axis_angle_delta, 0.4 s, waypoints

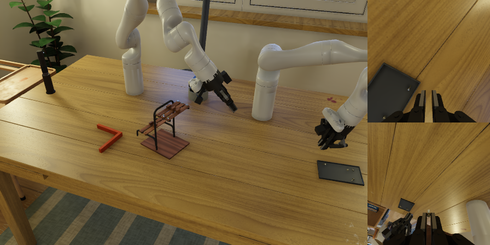R 355 245 207, -17 57 -81, -84 -51 -18, 6. L 310 587 93, -19 -27 -94, -73 -61 32, 10. Camera 1344 449 814, -77 -30 -57, -36 93 -1

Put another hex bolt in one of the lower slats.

right position: 3.1 -6.3 2.5; rotation: -0.19 -0.51 0.84 35.8; gripper: 0.0
left position: 0.5 8.9 -2.3; rotation: 0.59 -0.23 0.78 27.5
